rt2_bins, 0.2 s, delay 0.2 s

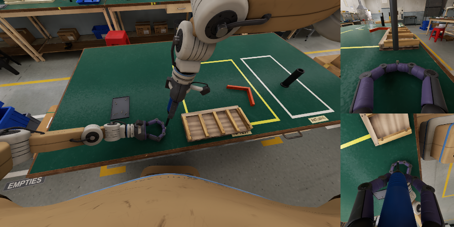R 341 -4 165, -3 19 -98, -98 17 6, 24, tips 0 -20 146, 0 21 147. L 334 22 11, 16 -96 -22, -99 -16 0, 0, tips 0 7 129, 0 -6 130. Base. Head 0 57. Camera 99 2 514, 54 0 -84, 0 -100 0

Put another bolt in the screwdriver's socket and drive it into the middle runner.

0 128 128 128 128 128 128 236 128 128 128 128 128 128 128 128 127 128 128 129 255 128 128 128 128 128 128 128 128 128 128 128
